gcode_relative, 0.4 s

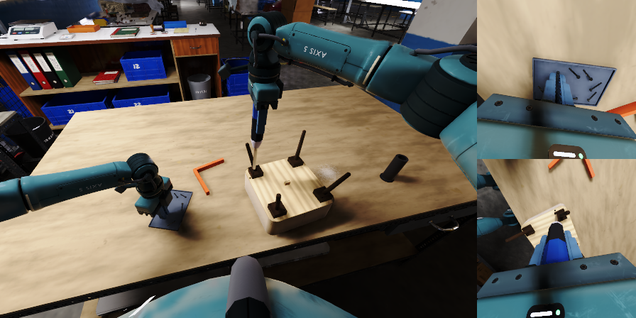R 554 -35 288, 0 1 -100, 99 17 0, 31. L 447 255 15, 0 0 -100, 98 -21 0, 6. Base. Head 2 43. Camera 112 3 576, 73 3 -68, 4 -100 0

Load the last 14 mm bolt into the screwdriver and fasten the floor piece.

T1 G91 G1 X-1.5 Y0.1 Z-5.0 A0.0 B0.0 C0.0 S0.3
T2 G91 G1 X-0.4 Y0.0 Z0.0 A0.0 B0.0 C0.0 S3.2
